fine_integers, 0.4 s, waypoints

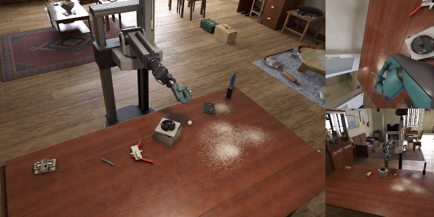R 721 79 1078, 59 80 -4, 47 -38 -80, 0, tips 18 41 103, 20 54 103, 7 33 75, -8 29 68, -17 31 60. Base. Camera 1560 -610 1919, -65 38 -66, 48 88 3
72083,7934,107755,-17001,-100,-9802,0,1826,4111,10329,1998,5383,10287,681,3255,7533,-783,2935,6772,-1707,3062,6046,0,0,0

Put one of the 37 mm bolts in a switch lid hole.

72350,6574,107919,-16432,776,-9902,0,1877,4355,10143,2053,5156,10126,673,3251,7369,-787,2962,6534,-1623,3083,6161,-26,65,0
